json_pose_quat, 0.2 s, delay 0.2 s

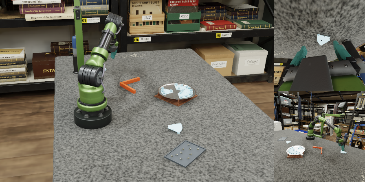R 136 580 842, -19 32 -93, -86 -51 0, 94. Camera -90 -1337 1534, 19 88 -43, 98 -21 1
{"arm": {"position": [0.136, 0.580, 0.842], "rotation": [0.093, -0.853, 0.486, 0.164], "gripper": 0.094}}

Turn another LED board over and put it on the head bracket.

{"arm": {"position": [0.097, 0.607, 0.804], "rotation": [0.098, -0.862, 0.464, 0.181]}}
